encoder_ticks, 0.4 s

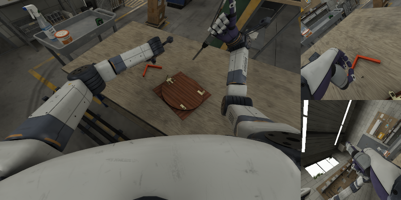R joints 38 32 8 68 143 -90 24, 529 -333 424, -53 76 38, 84 42 33, 0, tips 68 94 80, 22 37 67, 6 32 59, -11 29 57, -27 36 68. L joints 72 -2 -78 64 30 -82 96, 674 -93 135, 11 -19 -98, -90 -44 -2, 0, tips 17 -37 107, 19 -56 108, 6 -43 74, -10 -40 66, -22 -39 60. Torso joints 672. Base. Camera 116 -9 606, 49 -6 -87, -13 -99 0
2483,2415,2142,2824,3680,1020,2316,0,68,94,80,22,37,67,6,32,59,-11,29,57,-27,36,68,2870,2020,1155,2774,2392,1118,3139,0,17,-37,107,19,-56,108,6,-43,74,-10,-40,66,-22,-39,60,672,0,0,2048

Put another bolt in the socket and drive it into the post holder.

2483,2415,2141,2825,3679,1019,2315,0,64,96,80,22,37,63,5,36,56,-12,31,53,-27,37,65,2857,2029,1134,2775,2390,1139,3155,0,17,-37,107,19,-57,108,6,-43,74,-10,-40,65,-21,-39,59,672,0,0,2048
